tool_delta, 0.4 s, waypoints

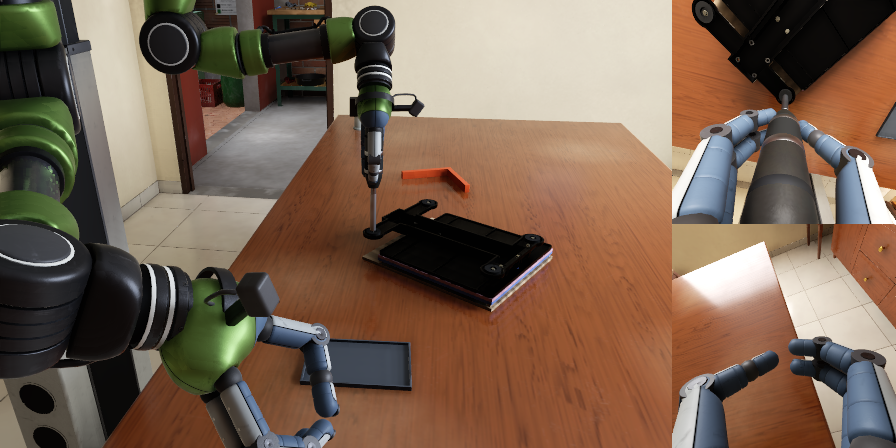R -11 320 318, 73 66 -17, -35 15 -92, 10, tips 0 -14 130, 12 13 131, -12 13 131. L 60 341 945, -1 100 1, -2 1 -100, 18, tips 0 20 145, 12 -16 146, -12 -14 145. Base. Camera 511, -1 42 91, 100 2 0

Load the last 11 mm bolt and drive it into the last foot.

R500500500500500500499t500500500i500500500m500500500 L502500499500499500485t500469484i500528486m500521490 B500500500
